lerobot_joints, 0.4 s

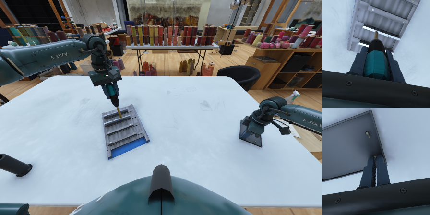R joints 66 74 -81 95 -98 76 148, 428 -427 15, 1 1 -100, -81 58 -1, 5. L joints 103 40 -97 82 -81 93 -105, 532 230 199, 1 1 -100, -54 84 0, 34. Torso joints 320. Base. Head 0 42. Camera 113 0 494, 74 0 -67, 0 -100 0
{"right_j1.pos": 66.3, "right_j2.pos": 73.6, "right_j3.pos": -81.2, "right_j4.pos": 95.5, "right_j5.pos": -98.1, "right_j6.pos": 76.0, "right_j7.pos": 147.9, "right_grip.pos": 4, "left_j1.pos": 103.0, "left_j2.pos": 40.2, "left_j3.pos": -96.9, "left_j4.pos": 82.4, "left_j5.pos": -80.9, "left_j6.pos": 92.8, "left_j7.pos": -105.2, "left_grip.pos": 30, "t1.pos": 319.8, "forward.pos": 0.0, "left.pos": 0.0, "turn_left.pos": 0.0, "pan.pos": 0.1, "tilt.pos": 42.0}

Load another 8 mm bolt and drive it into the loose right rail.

{"right_j1.pos": 66.1, "right_j2.pos": 73.9, "right_j3.pos": -81.3, "right_j4.pos": 95.4, "right_j5.pos": -98.1, "right_j6.pos": 75.9, "right_j7.pos": 147.6, "right_grip.pos": 7, "left_j1.pos": 102.5, "left_j2.pos": 40.1, "left_j3.pos": -97.1, "left_j4.pos": 82.3, "left_j5.pos": -81.1, "left_j6.pos": 92.4, "left_j7.pos": -105.3, "left_grip.pos": 0, "t1.pos": 319.6, "forward.pos": 0.0, "left.pos": 0.3, "turn_left.pos": 0.0, "pan.pos": 0.1, "tilt.pos": 41.9}
